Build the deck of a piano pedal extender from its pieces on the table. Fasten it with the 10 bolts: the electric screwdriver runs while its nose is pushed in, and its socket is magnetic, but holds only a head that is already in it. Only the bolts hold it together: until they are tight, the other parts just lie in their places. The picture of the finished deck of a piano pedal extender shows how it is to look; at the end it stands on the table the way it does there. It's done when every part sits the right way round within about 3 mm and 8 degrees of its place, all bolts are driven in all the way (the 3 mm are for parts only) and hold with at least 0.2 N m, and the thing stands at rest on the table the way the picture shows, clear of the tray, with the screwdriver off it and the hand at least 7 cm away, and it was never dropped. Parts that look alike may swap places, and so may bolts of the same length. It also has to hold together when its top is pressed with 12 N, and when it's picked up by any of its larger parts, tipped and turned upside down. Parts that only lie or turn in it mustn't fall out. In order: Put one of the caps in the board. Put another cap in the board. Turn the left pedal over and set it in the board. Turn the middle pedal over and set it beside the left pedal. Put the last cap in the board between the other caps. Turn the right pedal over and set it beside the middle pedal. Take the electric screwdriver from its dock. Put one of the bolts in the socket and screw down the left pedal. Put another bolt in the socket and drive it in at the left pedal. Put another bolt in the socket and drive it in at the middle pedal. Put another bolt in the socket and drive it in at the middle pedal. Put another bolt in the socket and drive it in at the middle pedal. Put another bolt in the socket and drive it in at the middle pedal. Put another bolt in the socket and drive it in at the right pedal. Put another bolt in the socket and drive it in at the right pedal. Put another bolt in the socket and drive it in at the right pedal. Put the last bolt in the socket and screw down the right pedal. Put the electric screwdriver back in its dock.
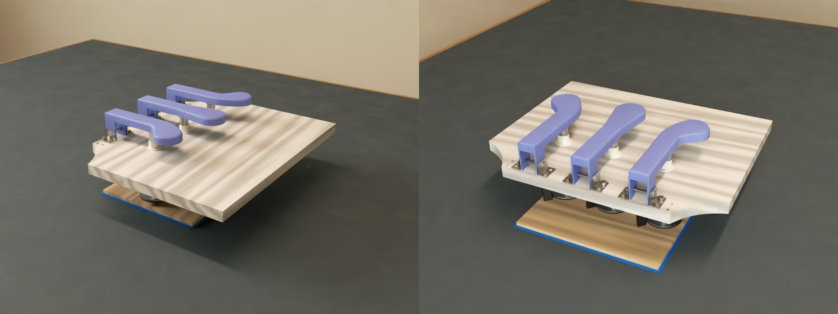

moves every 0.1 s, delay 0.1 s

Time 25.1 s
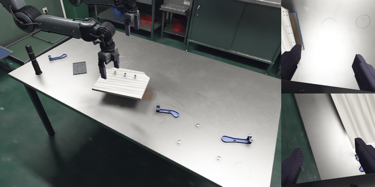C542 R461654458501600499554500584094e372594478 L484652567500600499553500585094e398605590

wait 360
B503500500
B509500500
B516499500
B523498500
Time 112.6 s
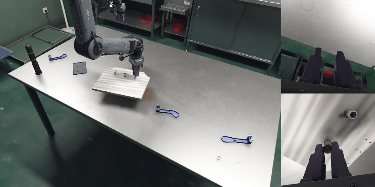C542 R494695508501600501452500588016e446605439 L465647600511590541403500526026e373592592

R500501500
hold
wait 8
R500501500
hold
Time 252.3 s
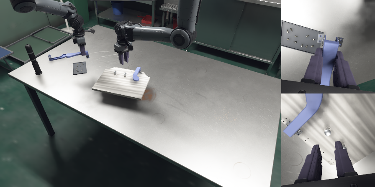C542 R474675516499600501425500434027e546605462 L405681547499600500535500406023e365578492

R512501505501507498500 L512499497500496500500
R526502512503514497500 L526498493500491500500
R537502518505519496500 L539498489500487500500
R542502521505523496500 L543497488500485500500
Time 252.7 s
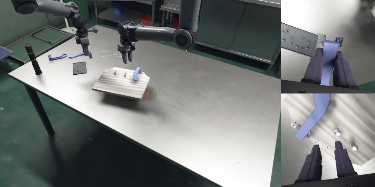C542 R482676519502600504416504446027e549605463 L412680545499600500544500410023e367579492

R544502522506524497500 L544497487500484500500
R545502521507524497500 L544497487500484500500
R545503520507524497500 L545497486500484500500
R545502522507524497500 L545497487500484500500e529518497
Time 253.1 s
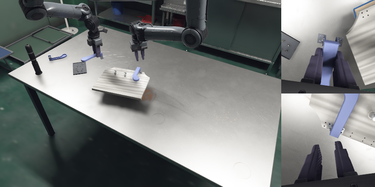C542 R504677529511599512402513485027e560604463 L434679539500600500567500425023e378588491

R545502522508524498500 L545498487499484500500
R545502523509524498500 L545498487499484500500
R544503522509524498500 L544498487500484500500
R544503522509523499500 L544497487500484500500
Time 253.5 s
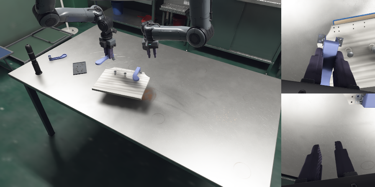C542 R522677537518597518403515519027e564603462 L451678534500600499581500442023e388593490

R544503521510523500500 L544497486500484501500e537515492
R544502521511523500500 L545497487500485501500
R544501522511523500500 L541502488500486500500
R543501522511522500500 L534509490500488500500
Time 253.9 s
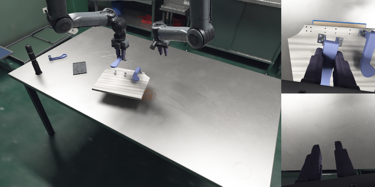C542 R542678546526593524416509554027e564602459 L470677528499600499593500463023e404600487

R536502519510519501500 L520517493500493500500
R530502514508515501500 L507521497
R517500509505509501500 L499515500
R506500503
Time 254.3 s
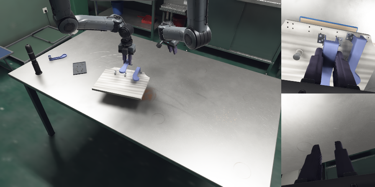C542 R557679553532590529434499575027e560603458 L477685525499600500596501471023e409600489

L500501500
R499500500500500499500
hold
hold
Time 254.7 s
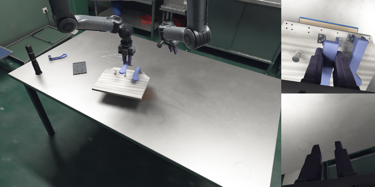C542 R557679553533590529434499575027e560603458 L477685525499600500596500471023e409600489

hold
hold
R500500500
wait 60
L500503500
L499512500
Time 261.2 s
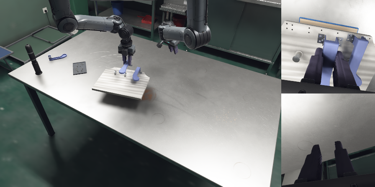C542 R557679553533590529434500575027e560603458 L477686525499600500596501471023e409600489

L499517501499500500500
L499516501
L500512501
L500511500
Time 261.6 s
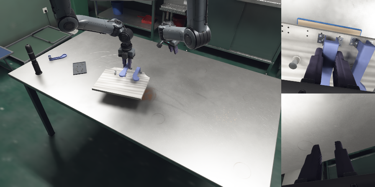C542 R557679553533590529434500575027e560603458 L477692526499600499596500471023e410599491

L500508499
L500504500
L500502500
hold
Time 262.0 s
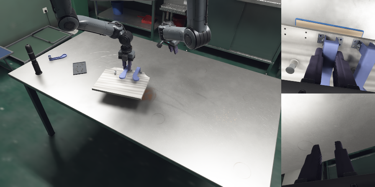C542 R557679553533590529434500575027e560603458 L477696525499600499596500471023e411599492

hold
L500500500
L500501501
hold
L500500500
